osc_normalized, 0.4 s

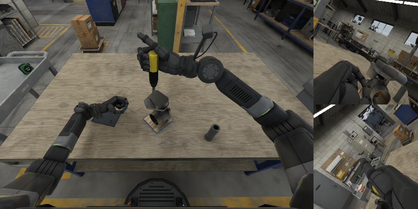R 412 67 1200, -40 92 0, 92 40 -1, 0, tips 65 95 80, 22 49 76, 5 47 77, -12 46 77, -29 51 77. L 472 151 888, -34 -91 -22, -87 39 -29, 0, tips 18 -41 106, 19 -54 107, 6 -45 63, -10 -43 56, -22 -42 51. Base. Head 0 50. Camera 79 0 1412, 63 0 -78, 0 -100 0

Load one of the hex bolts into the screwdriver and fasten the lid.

[0.083, 0.514, 0.163, -0.006, 0.014, 0.187, 1.00, 0.000, 0.000, 0.000, 0.000, 0.000, 0.000, 0.000, 0.000, 0.000, 0.000, 0.000, 0.000, 0.000, 0.000, 0.000, -0.005, -0.032, 0.137, -0.378, 0.384, 0.233, 1.00, 0.000, 0.000, 0.000, 0.000, 0.000, 0.000, 0.000, 0.000, 0.000, 0.000, 0.000, 0.000, 0.000, 0.000, 0.000, 0.000, 0.000, 0.000, 0.000, 0.000]
